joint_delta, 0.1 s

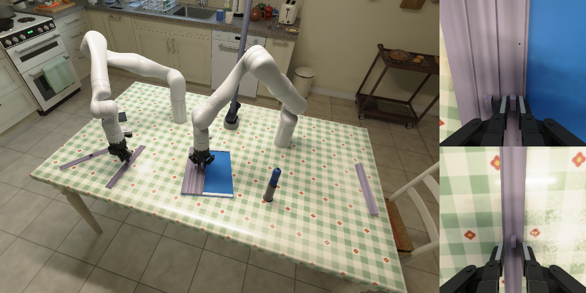R joints -49 57 -61 101 58 60 143, 506 -438 814, 0 0 -100, 4 100 0, 23. L joints 39 47 -13 91 14 44 108, 410 -50 802, 0 0 -100, -24 97 0, 14. Camera 1116 223 1705, -68 -18 -71, -29 96 4

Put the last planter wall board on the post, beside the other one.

R507512514506516483489500
